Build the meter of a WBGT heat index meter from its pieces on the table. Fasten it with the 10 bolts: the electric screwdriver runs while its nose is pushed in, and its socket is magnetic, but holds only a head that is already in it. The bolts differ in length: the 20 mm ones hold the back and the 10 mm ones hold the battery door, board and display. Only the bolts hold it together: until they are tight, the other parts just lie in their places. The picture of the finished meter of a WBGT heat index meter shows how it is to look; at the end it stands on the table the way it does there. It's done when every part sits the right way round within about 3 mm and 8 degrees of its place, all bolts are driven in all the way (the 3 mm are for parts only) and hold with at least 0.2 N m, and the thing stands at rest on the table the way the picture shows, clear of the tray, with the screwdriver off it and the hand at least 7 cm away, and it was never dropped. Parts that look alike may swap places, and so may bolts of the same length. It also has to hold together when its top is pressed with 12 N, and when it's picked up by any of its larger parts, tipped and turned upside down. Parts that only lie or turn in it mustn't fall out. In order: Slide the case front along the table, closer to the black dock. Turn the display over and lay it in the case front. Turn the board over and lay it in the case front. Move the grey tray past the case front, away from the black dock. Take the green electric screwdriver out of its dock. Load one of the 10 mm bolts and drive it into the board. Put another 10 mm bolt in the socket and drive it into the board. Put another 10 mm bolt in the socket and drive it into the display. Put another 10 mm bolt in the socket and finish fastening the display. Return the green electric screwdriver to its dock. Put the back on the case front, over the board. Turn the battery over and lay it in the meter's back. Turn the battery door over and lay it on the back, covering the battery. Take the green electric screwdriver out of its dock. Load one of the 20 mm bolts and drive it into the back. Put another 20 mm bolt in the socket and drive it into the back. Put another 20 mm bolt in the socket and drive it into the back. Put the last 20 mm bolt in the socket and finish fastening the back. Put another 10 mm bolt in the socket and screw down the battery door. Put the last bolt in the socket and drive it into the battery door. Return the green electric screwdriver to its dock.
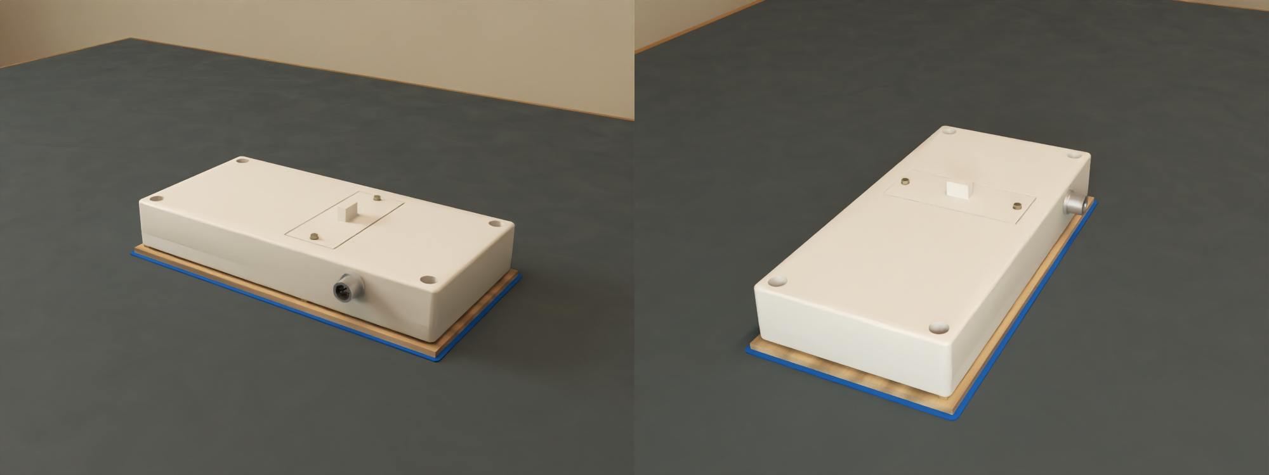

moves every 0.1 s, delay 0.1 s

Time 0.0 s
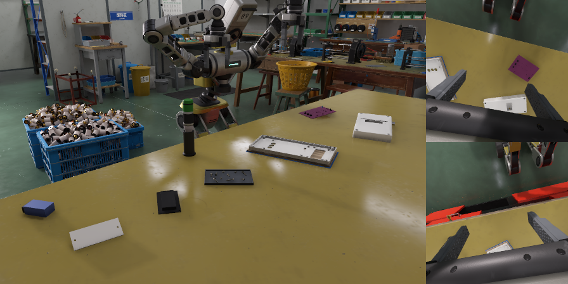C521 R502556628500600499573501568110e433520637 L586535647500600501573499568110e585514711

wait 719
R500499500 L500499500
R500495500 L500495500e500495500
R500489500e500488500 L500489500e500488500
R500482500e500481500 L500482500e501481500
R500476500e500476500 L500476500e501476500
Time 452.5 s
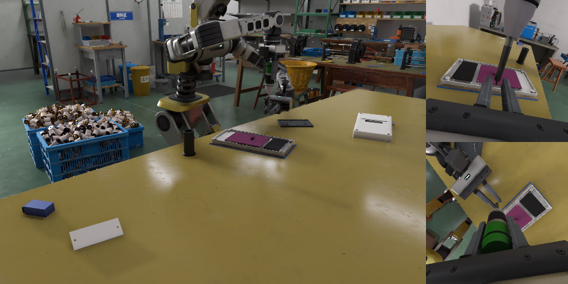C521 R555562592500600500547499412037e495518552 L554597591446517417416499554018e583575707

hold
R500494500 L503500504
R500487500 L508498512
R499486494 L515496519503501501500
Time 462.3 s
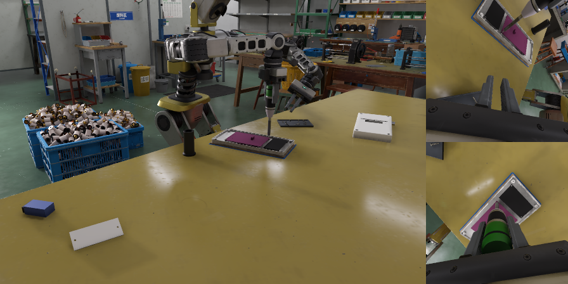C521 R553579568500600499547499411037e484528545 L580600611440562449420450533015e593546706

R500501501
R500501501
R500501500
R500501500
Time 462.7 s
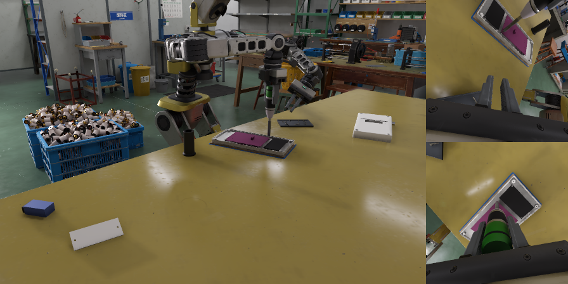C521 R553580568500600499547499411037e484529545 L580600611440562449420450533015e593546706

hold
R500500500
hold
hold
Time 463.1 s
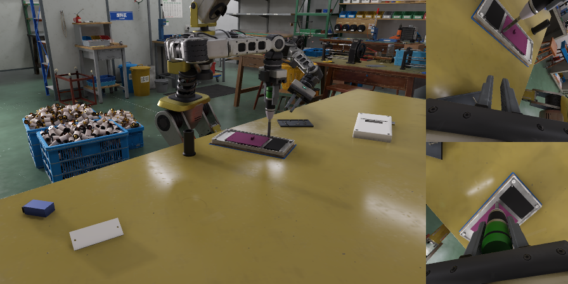C521 R553581568500600499547499412037e484529545 L580600611440562449420450533015e593546706

hold
hold
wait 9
R499499500
R499500500
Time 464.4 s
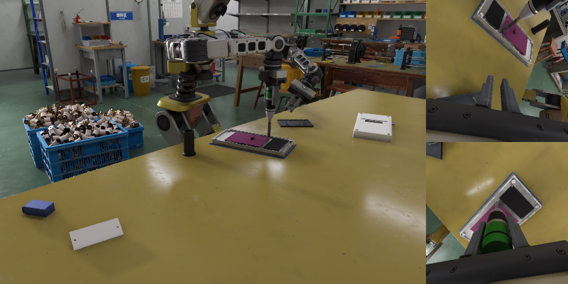C521 R553581568500600499547499412037e484529545 L580600611440562449420450533015e593546706

hold
R500501500
hold
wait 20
R500502500 L501500501502499500500
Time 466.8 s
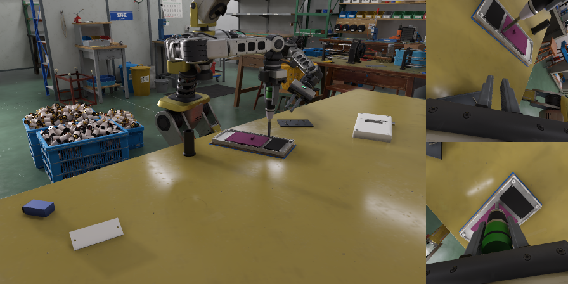C521 R553581568501600499547499412037e484529544 L580599612440562449420450533015e593546706

R500504500 L504501502505499500500
R500505500 L508501504509498499500
R500506500 L512501506513496499500
R500506500 L513502508515494498500
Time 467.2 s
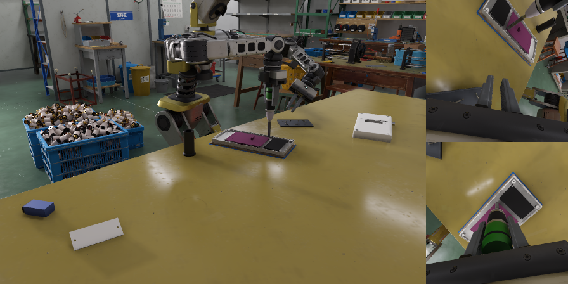C521 R553582568501600499547499411037e484529544 L582600613442567454419447525015e593544705

L513503508516493498500
R500505500 L513504508516493497503
L513504507515492496500
L512504506514491496500
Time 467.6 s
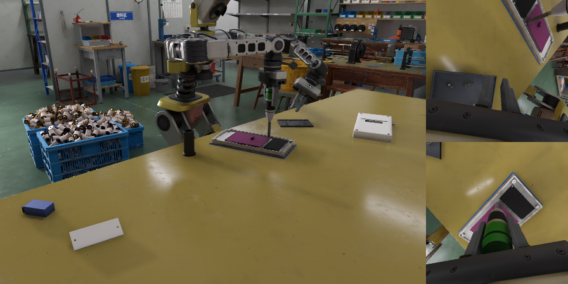C521 R553582568501600499547499411037e484530544 L588601617449579465415447504018e594538702

L511504507514491496496
R500505500 L511504506514491495495
L511505505513490494500
L510506505512489493500
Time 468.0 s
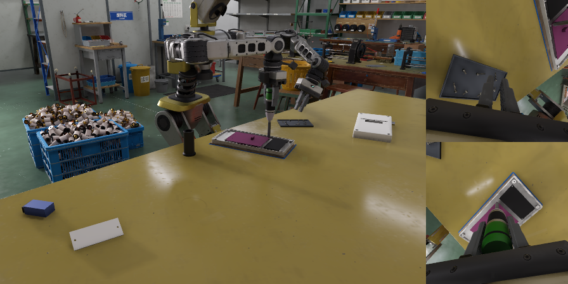C521 R553582568501600499547499412037e484530544 L592603620459588476413454481013e593533698

R500505500 L509506505511489493500
L509506504510488493500
L509507504510488492503
R500505500 L508509504509488492500
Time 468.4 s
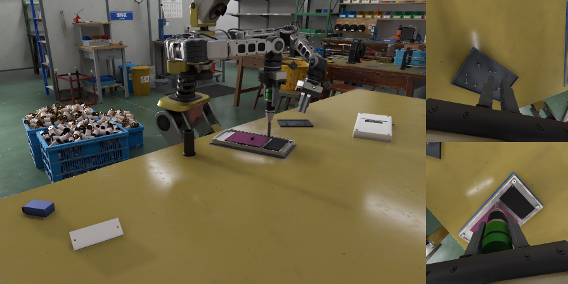C521 R553582568501600499547499412037e484530544 L596605622472595485414468459015e592528694

L508510504508487492494e496488489
L507510503507487491500
L506509502507487491500e497497492
R500505500 L505510502506487491500e499504495
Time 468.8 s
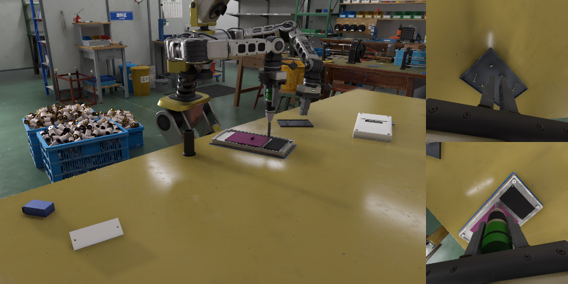C521 R553583568501600499547499412037e484530544 L600609623487599493421485440010e591523690

L503510501505488492500e499506496
Re499499500 L502508501503490493500
L502506501502493496500
R499505500 L502503500501496498500
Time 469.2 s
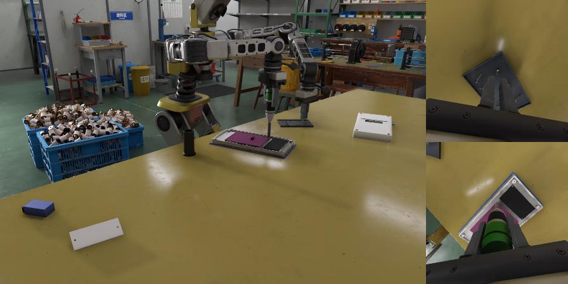C521 R553583568501600499547499412037e484530545 L601613624499600498431498427010e590525688

L501502499501499499500
R500505500
L500500500
hold
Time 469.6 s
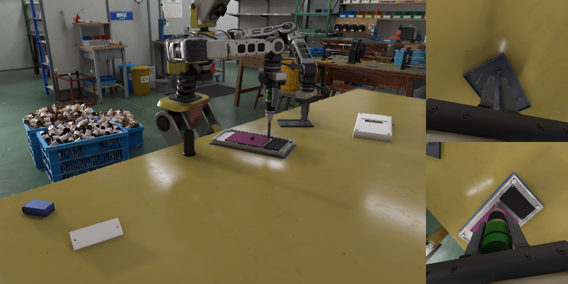C521 R553583568501600499547499412037e484529544 L601614624500600499433500426010e590525686

hold
hold
R500505500
hold
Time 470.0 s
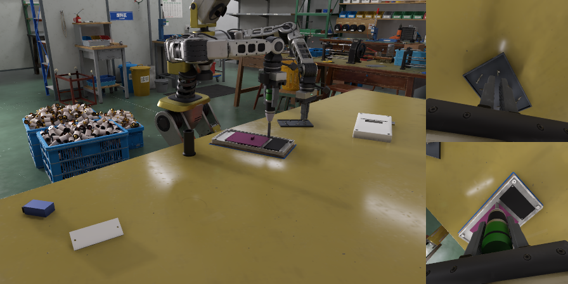C521 R553583568501600499547499412037e484529545 L601614624500600499433500426010e590525686

hold
hold
hold
hold
